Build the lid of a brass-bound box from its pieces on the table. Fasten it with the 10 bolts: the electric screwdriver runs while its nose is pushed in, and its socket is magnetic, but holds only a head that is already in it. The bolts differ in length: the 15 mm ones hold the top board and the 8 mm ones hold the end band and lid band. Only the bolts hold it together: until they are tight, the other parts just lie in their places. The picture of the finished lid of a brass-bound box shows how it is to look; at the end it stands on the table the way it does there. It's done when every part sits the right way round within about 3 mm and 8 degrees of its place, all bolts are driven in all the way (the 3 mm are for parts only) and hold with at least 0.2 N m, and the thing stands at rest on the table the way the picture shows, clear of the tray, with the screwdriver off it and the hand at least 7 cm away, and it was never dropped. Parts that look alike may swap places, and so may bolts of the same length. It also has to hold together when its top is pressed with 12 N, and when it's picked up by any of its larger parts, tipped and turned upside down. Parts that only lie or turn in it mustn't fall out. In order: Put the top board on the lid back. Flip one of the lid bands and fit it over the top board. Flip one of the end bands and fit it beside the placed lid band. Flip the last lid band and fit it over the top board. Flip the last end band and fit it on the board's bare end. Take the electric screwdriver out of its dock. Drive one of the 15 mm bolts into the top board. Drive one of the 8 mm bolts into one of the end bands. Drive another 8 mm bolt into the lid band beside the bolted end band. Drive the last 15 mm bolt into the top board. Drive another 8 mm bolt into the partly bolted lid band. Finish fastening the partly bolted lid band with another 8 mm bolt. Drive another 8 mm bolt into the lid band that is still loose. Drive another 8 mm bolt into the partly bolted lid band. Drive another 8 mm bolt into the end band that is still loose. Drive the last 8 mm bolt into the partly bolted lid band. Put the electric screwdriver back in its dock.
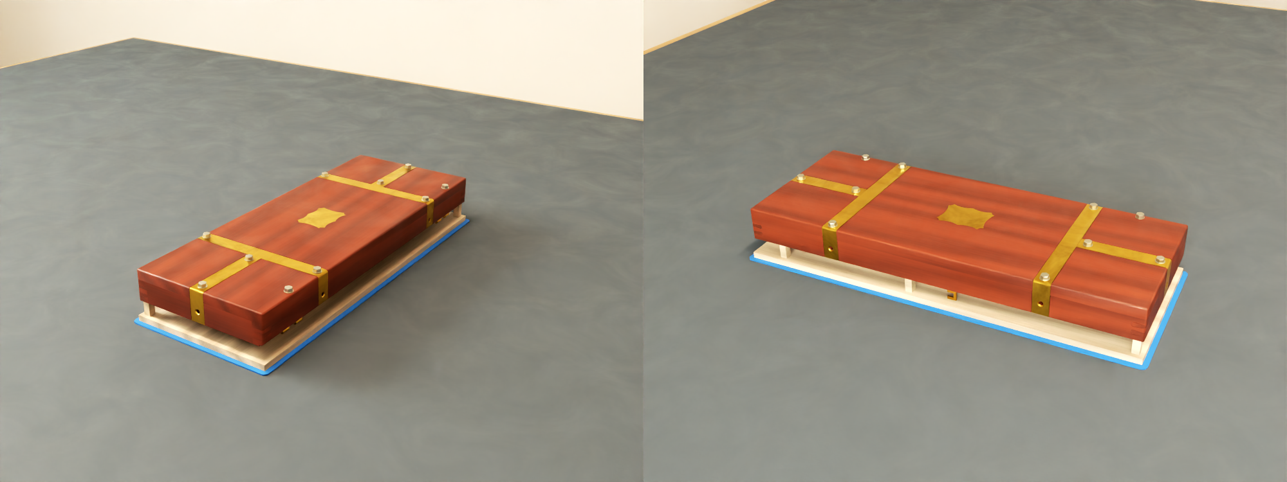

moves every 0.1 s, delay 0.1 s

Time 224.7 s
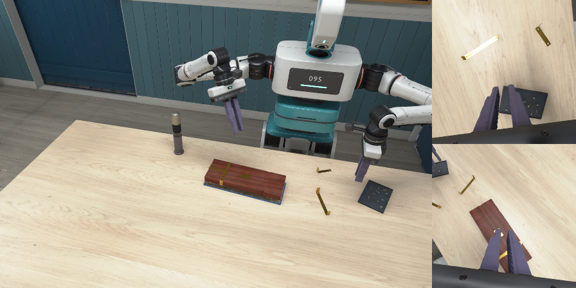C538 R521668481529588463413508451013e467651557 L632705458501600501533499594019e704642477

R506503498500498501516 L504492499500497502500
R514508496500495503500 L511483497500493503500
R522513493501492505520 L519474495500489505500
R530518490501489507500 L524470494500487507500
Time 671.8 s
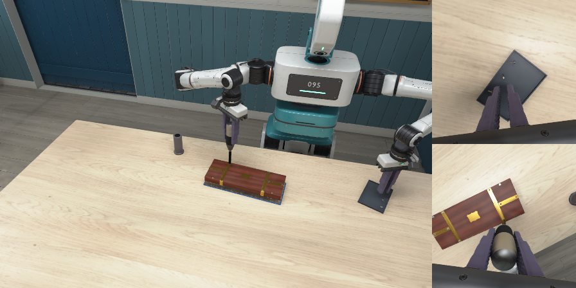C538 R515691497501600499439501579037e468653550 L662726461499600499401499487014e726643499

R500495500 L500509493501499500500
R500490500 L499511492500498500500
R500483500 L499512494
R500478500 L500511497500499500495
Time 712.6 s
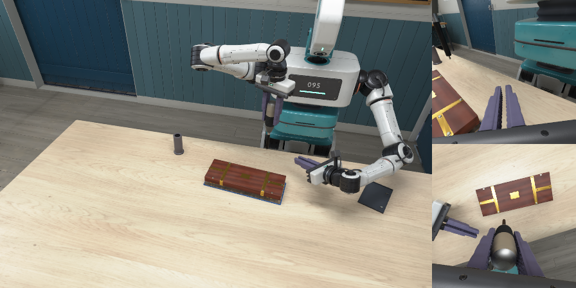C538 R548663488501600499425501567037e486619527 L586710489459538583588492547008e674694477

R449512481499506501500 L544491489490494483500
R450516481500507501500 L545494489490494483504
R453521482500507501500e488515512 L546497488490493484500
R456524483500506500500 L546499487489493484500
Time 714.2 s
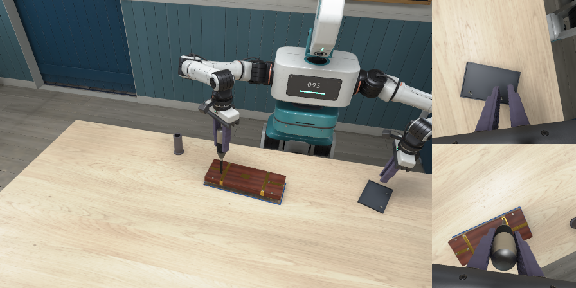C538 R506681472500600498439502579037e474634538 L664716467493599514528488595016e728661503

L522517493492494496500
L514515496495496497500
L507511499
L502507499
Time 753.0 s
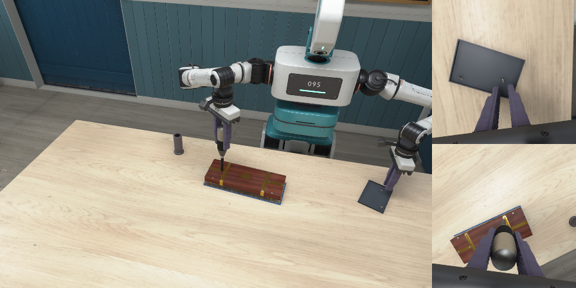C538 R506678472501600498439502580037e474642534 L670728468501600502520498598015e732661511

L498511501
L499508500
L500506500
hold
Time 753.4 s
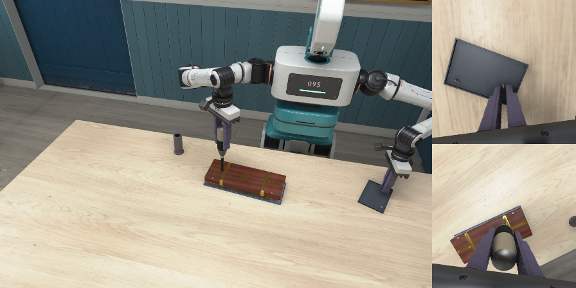C538 R506678472501600498439502580037e474642534 L669732469501600501516499599010e732663510

L500502500500499500490
hold
L500501500500500500500
hold
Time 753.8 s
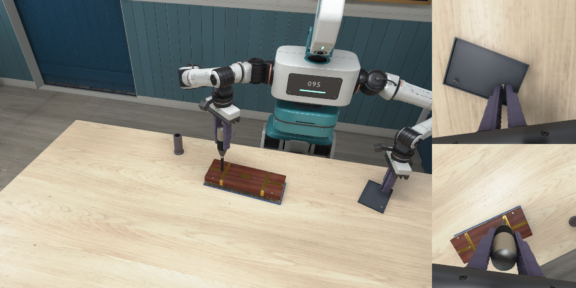C538 R506678472501600498439502580037e474642534 L669733469501600501515499599004e732663510

hold
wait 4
Le500506501
hold
hold
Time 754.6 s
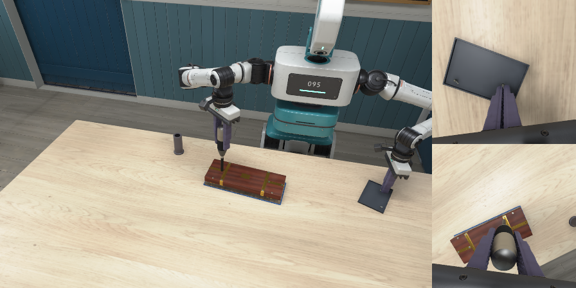C538 R506678472501600498439502580037e474643534 L669733469500600501516499599001e732664510

hold
hold
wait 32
R502498500 L500500500
R507496500e502494499 L500498500
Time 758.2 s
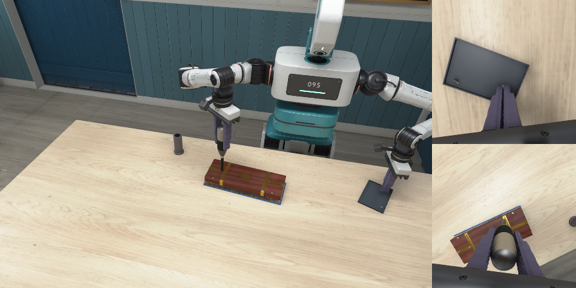C538 R506678472501600498439502580037e474643534 L669733469500600501516499599001e732664510

R515493499e504488496 L499494500500500501500
R524489499500499500500e507482493 L497489501500500502500
R534486499e510475490 L491486500499499504500
R543484498500499500500e515469487 L483484500498497507500
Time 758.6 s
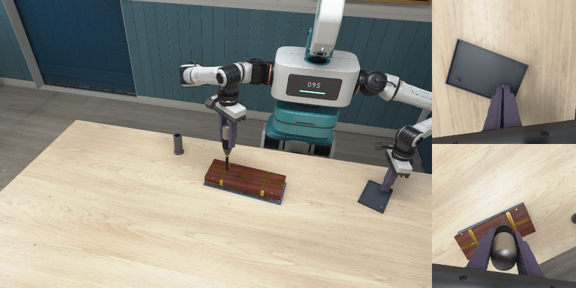C538 R513675472501600498439502579037e476638532 L668730469499600501515499599001e732664511

R549484498e520464486 L475483501497496511500
R553487498500499500500e524467484 L468485501497496514500
R554491498 L462486500496495517500
R555496497 L458487500496494518500
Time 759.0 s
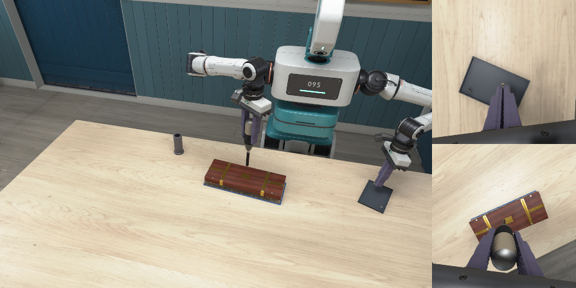C538 R533670471500600499438501578037e485624525 L658724469485599496510505599001e732661512

R556501497500499499500 L456488501497495519500
R555505497 L456491500497495519500
R554509497500499499500e532493477 L456494500497495519500
R552513497 L456496501498495520500
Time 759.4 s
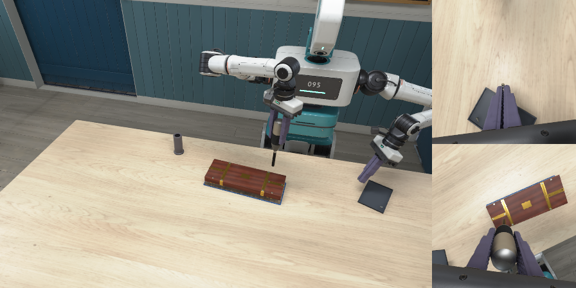C538 R558670470500600499437501578037e498620514 L640719469460591489499512599001e733661513

R547514497 L455498501498495520500
R540514498500499499500 L455499501498495520500
R530511498 L456500501498495519500
R519507499 L458502501498496519500
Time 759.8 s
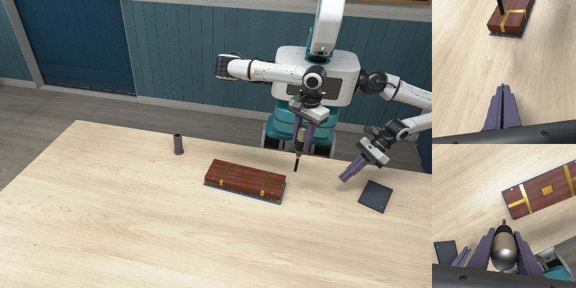C538 R578676469501600500436501577037e512619505 L621718469436575483488513598001e732666512

R510503500 L459504501499496520500
L459507501499496520500
R500499500 L460510501499497519500
L462512502500497519500
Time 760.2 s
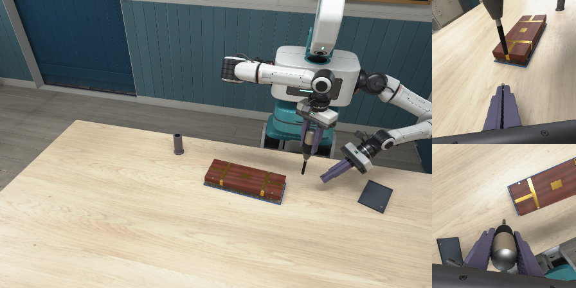C538 R584679469501600499436501577037e516619503 L602719470419554477479509597001e727680511

L467511501500498517500
L472510501500498514500
L478508501500498511500
L486505500500499507500
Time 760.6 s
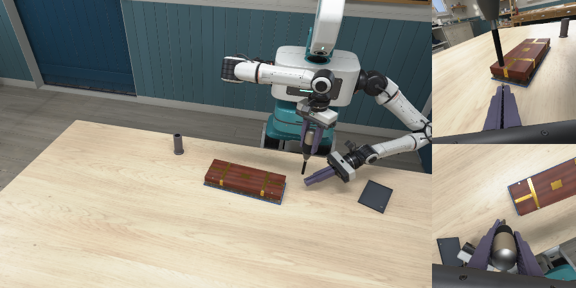C538 R584679469501600499436501577037e516619503 L588724470409531475474503597001e719696514

L493503500500500504500
hold
hold
hold
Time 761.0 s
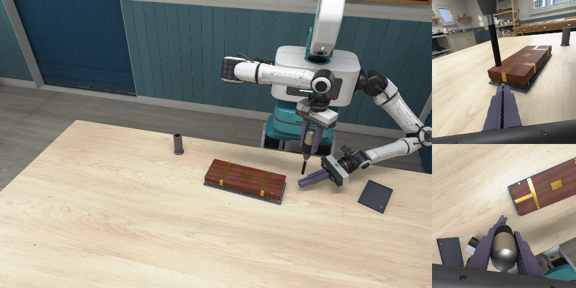C538 R584679469501600499436501577037e516619503 L584725470407524474473501596001e716700514

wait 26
L500499500
L500497500
L500494500
L501490500
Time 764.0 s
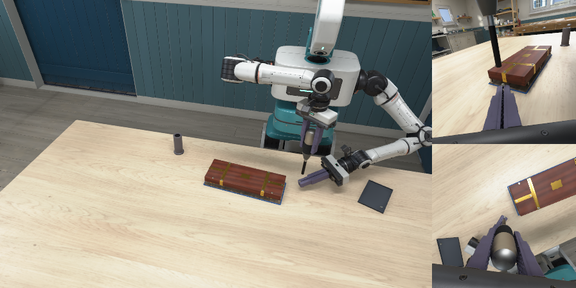C538 R584679469501600499436501577037e516619503 L584725470407524474473501596001e716700514

L502487500
L501485500
L501485500
L501488500
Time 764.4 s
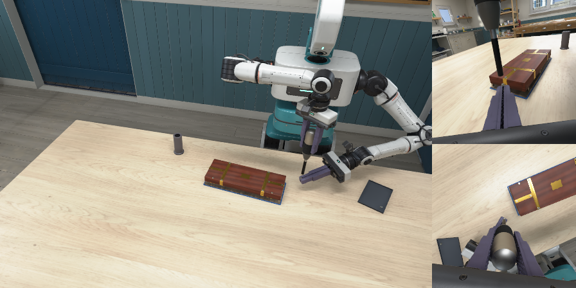C538 R584679469501600499436501577037e516619503 L584719470407525474473501596001e717699515

L501491500
L500493500
R500499500500498500500 L500496500
R500499500500495500500 L500497500
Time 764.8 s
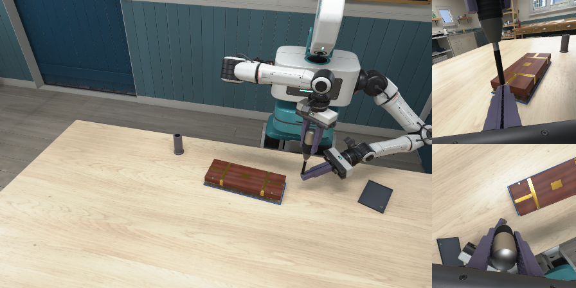C538 R584679469501600499436501577037e516619503 L585715470407525474473501596001e717699515

R500499500500492500500
R500499500500489501500
R500500500499488501500
R500500500499488500500
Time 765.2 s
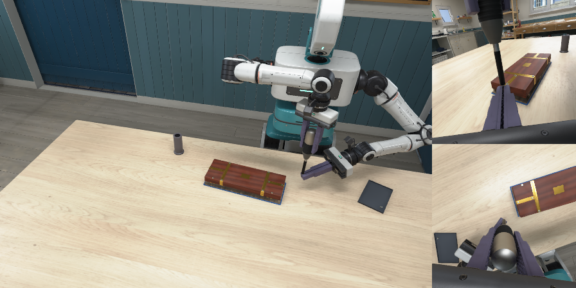C538 R584678469501600500427501569037e516620503 L585715470407525474473501596001e717699515

R500499500500488500500
R500499499500488500500
R501499499500490500500
R500499500500498500500
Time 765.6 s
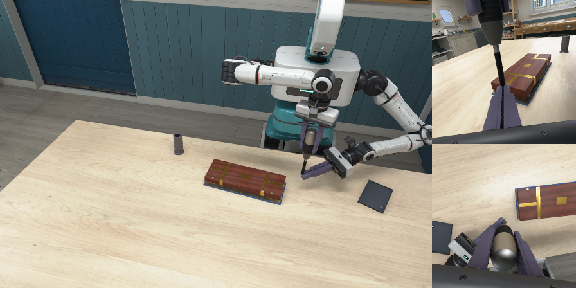C538 R584679469501600500416501554037e516621502 L585714470407525474473501596001e717699515

R500499500499506500500
R500499500499510500500
R500499500500512500500
R500499500500511500500
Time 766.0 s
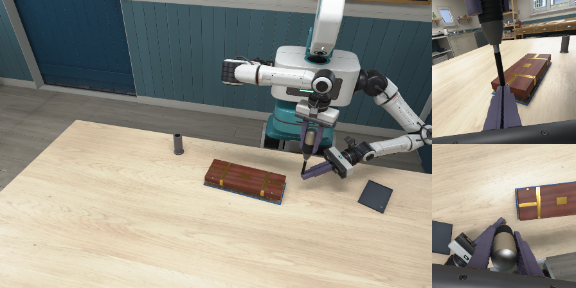C538 R584679469501600500419501558037e516621502 L585714470407525474473501596001e717699515

R500499500499508500500
R500499500499501500500
R500499500500495500500
hold
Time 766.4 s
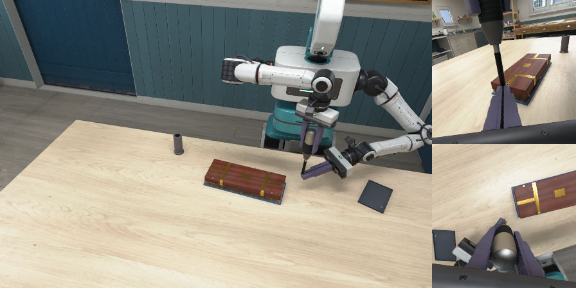C538 R584679469501600499425501566037e516620502 L585714470407525474473501596001e717699515

hold
hold
hold
Re500510496 Le482535535
hold
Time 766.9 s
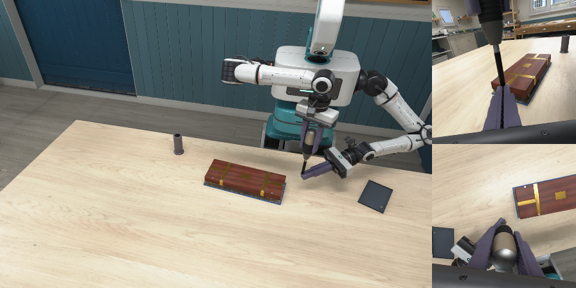C538 R584679469501600500423501564037e516621502 L585714470407525474473501596001e717699515

hold
R500499499
L500501500500500500515
L500500500500500500505
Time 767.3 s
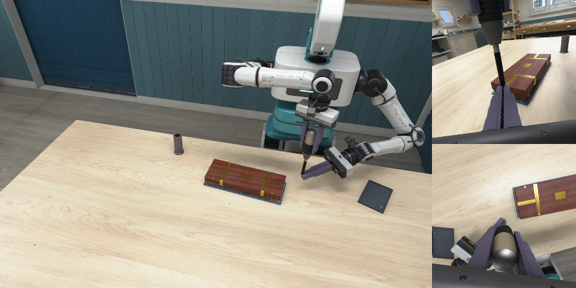C538 R584679469501600500423501564037e516623501 L585714470407525474473502596001e712708523

hold
hold
hold
R500497500
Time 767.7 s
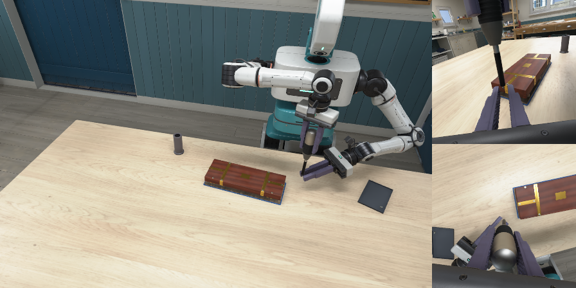C538 R584679469501600500423501564037e516623501 L584714470407525474473502596013e712708523

R500495500
R500491500
R500487500
R500486501
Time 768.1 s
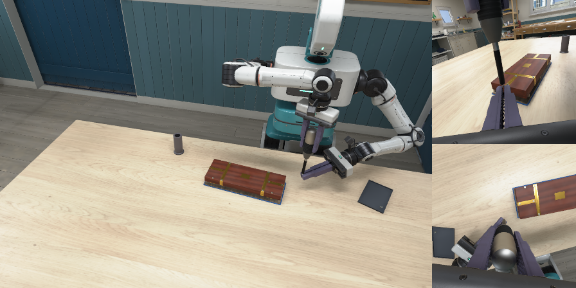C538 R584677469501600500423501564037e516623501 L584714470407524474473502596003e712708523

R500486501
R500486500
R500486500
R501488500
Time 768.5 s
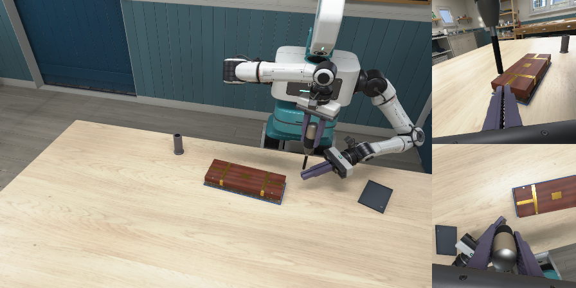C538 R584671469501600500423501564037e517620502 L584714470407525474473501596003e712708523

R500491500
R500495500
hold
hold
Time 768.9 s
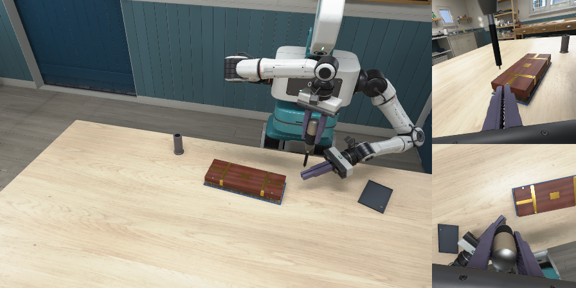C538 R584668469501600500423501564037e518619503 L584714470407525474473501596003e712708523

hold
Le490513514
hold
hold
hold
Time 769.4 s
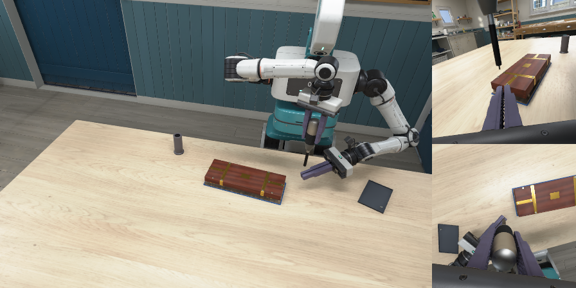C538 R584668469501600500423501563037e518619503 L584715470407524474473501596003e710711527

hold
hold
hold
hold
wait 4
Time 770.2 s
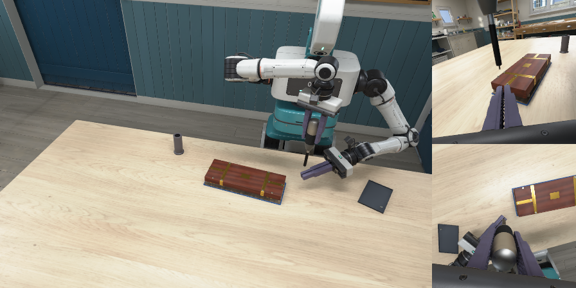C538 R584668469501600500423501564037e518619503 L584714470407525474473501596003e710711527

hold
hold
hold
hold
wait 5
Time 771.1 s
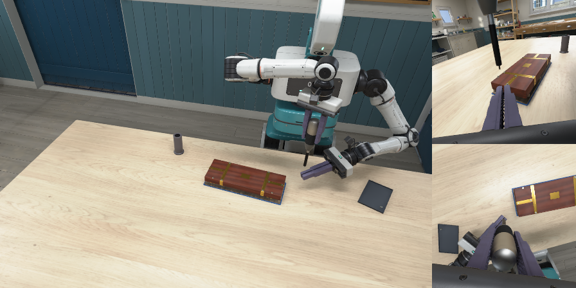C538 R584668469501600500423501564037e518619503 L584714470407525474473501596003e710711527

hold
hold
hold
hold
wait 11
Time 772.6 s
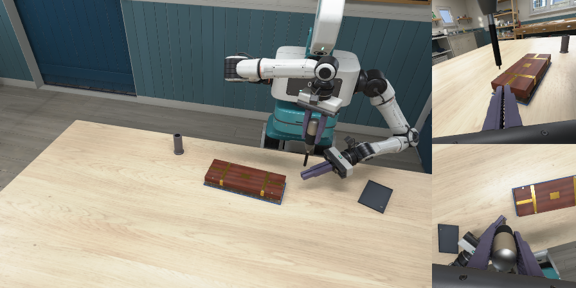C538 R584668469501600500423501564037e518619503 L584714470407525474473501596003e710711527

hold
hold
hold
hold
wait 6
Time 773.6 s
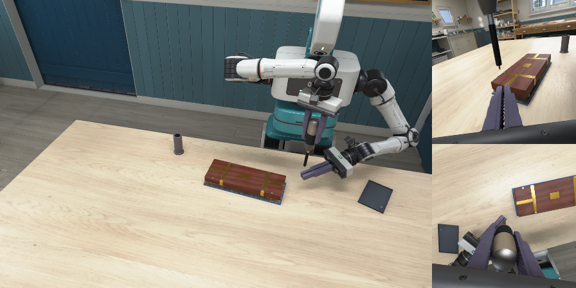C538 R584668469501600500423501564037e518619503 L584714470407525474473501596003e710711527

hold
hold
hold
hold
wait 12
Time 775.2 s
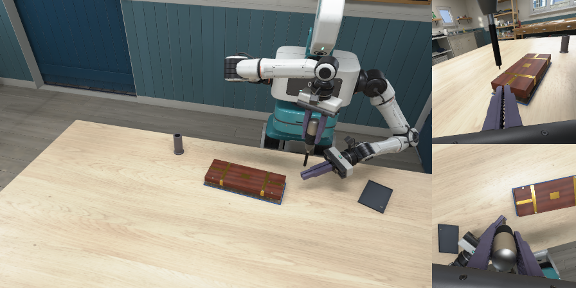C538 R584668469501600500423501564037e518619503 L584714470407525474473501596003e710711527

hold
hold
hold
hold
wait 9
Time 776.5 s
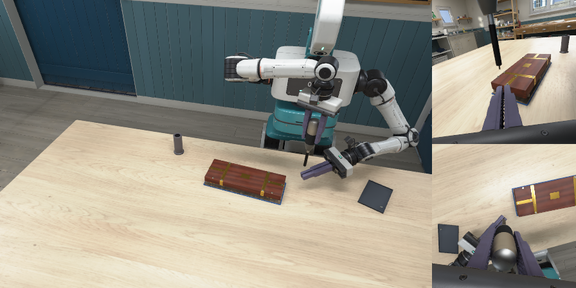C538 R584668469501600500423501564037e518619503 L584714470407525474473501596003e710711527

hold
R499498501
R498497501 L502499501
R495496502 L505499502
R488494504500501500500 L509498502499500499500
R479491506 L513496502499500498504
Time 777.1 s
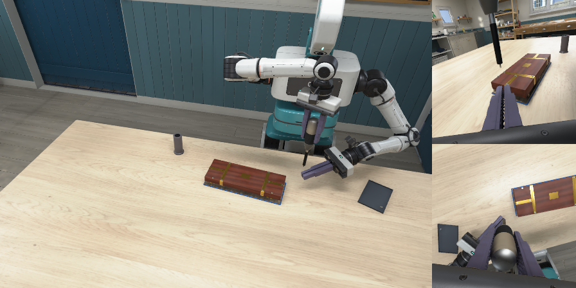C538 R583667469501600500423501564037e517618503 L586714470407525474473502596003e711710527

R468489508500502500500e474491518 L517495501499501495500
R459489511500503500500 L521494498498502492505
R453491513500503500500 L525493495497503488500
R450494513500503501500e464500529 L527494491496503485503
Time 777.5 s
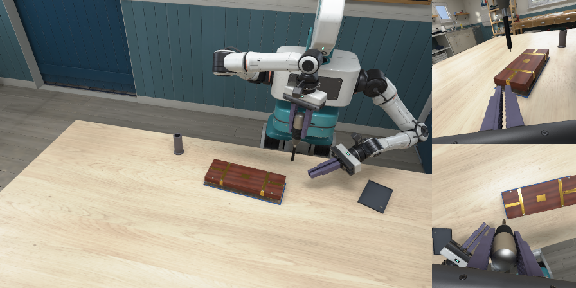C538 R570663472501600499425502566037e506616510 L593712470408531474475506597006e718703526

R449498513500503501500 L529493489495504483500
R450501513501503501500 L530493489495505481500
R449505512501504500500e469509531 L530495488496506480500
R450507512500504500500e471505537 L530497488496507481505
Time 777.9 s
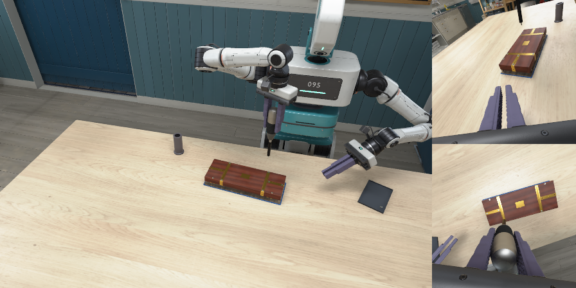C538 R548663478501600499428502569037e490619523 L606709466418552477484518597008e725689518

R451509513500503501500 L532500488496508481500
R451511513500503501500 L533502488497508481500
R451515512500503501500 L533503487498508482500
R452517513501503500500 L533503487498508481504
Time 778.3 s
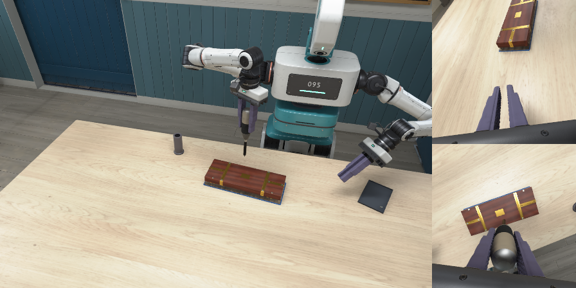C538 R526667483501600498432502573037e478624538 L619709461433572482501525597013e727680510

R454520513501503500500e484519532 L533504487498509481500
R456523511500504501500 L533505488499510482500
R459523510500504501500 L533507488500510482500
R463523509500503501500 L533509488500510482500
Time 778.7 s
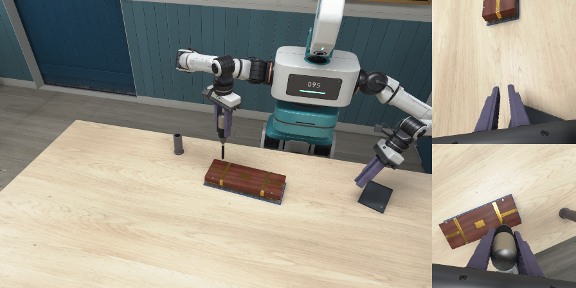C538 R505677488501600498436502577037e470634552 L634710455453587488521524595017e724677503

R470524507 L533511488500510482500
R479522506500501500500 L533513489501510482500
R489518503500501500500 L532514489502511482500
R497514500 L530515489503510484500
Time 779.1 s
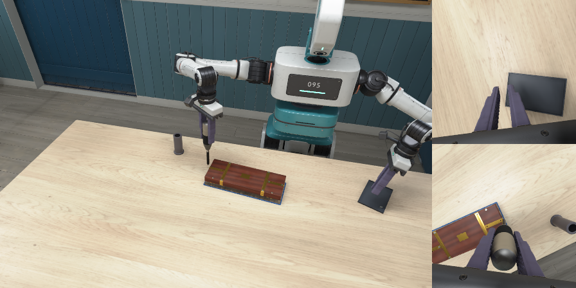C538 R492688492500600498438502578037e467641561 L648715450477597494541515590017e720676497

R502510499 L525516491502508486500e494496491
R503506499 L520516493501507489500
R503503499 L514514495501505492500e498497496
R504500499 L508513497501503496500
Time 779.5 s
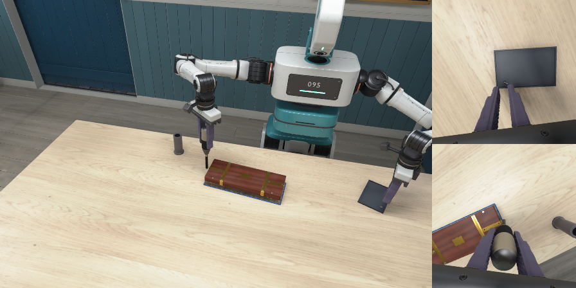C538 R491693491500600498438501579037e467642562 L659721446497600500555502584017e717675493

R504499499 L503509498500501498500
L501506500
hold
R500498500
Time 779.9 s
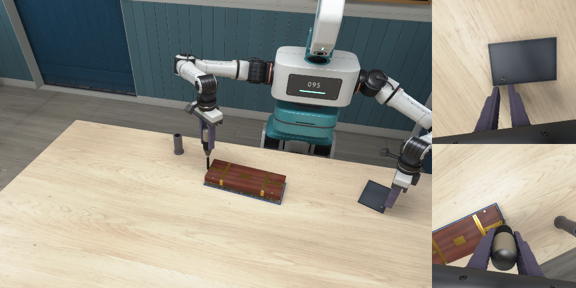C538 R493693491500600498438501579037e467642561 L661726445501600501557498582017e717676492

R498497501
R497496501
R497493501
R498489501
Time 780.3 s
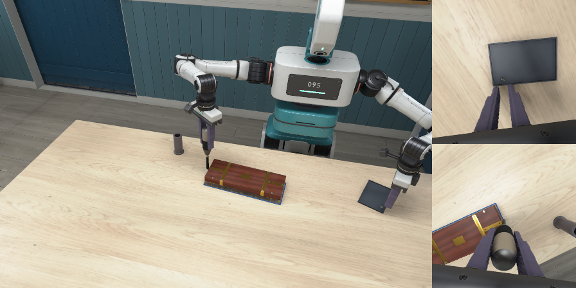C538 R492693491500600498438501579037e467642561 L661726445501600501557499582017e717676492

R500485500
R503483499
R506482498
R507482498
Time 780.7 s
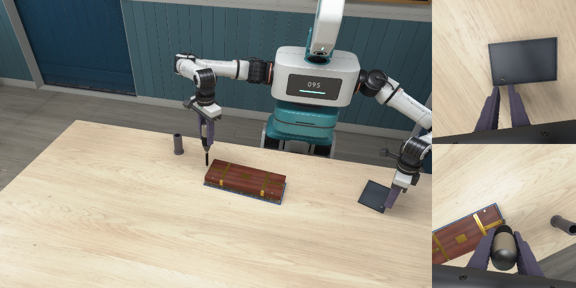C538 R492687491500600498438501579037e467641560 L661726445501600501557499582017e717676492

R507485497
R506488498
R504492499e501493498
R502495499
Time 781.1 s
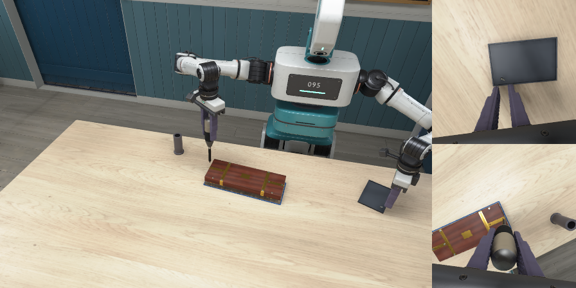C538 R495681490500600499438501579037e468638557 L661726445501600501557499582017e717676492

hold
hold
hold
hold
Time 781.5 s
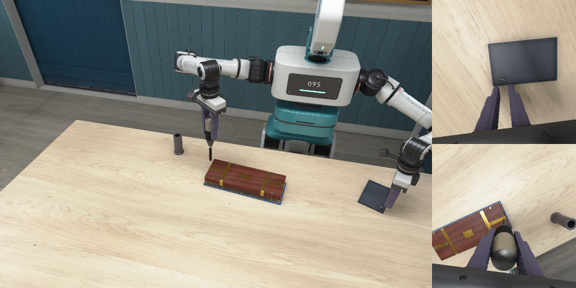C538 R495680490500600498438501579037e468637557 L661726445501600501557499582017e717675493

hold
hold
hold
hold
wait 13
